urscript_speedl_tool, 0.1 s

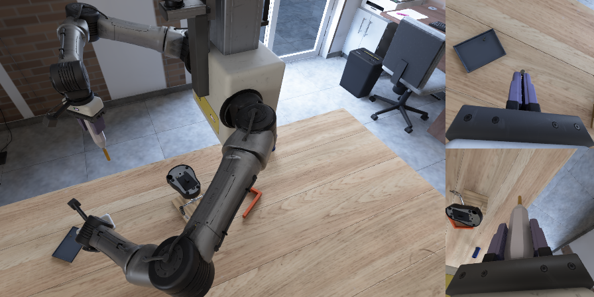R -382 560 603, 0 100 1, -93 0 37, 34. L -391 824 405, -36 80 48, 80 0 60, 2. Base. Camera 1701, 1 73 68, 100 -2 0

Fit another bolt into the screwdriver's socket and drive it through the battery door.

speedl(in_tool([0.177, -0.119, 0.027, 0.00, 0.00, 0.00]), a=5) # right
rq_move(255) # right
speedl(in_tool([0.057, 0.136, -0.090, -0.22, 1.08, 0.22]), a=5) # left
rq_move(247) # left
set_base([0.000, 0.000, 0.00])
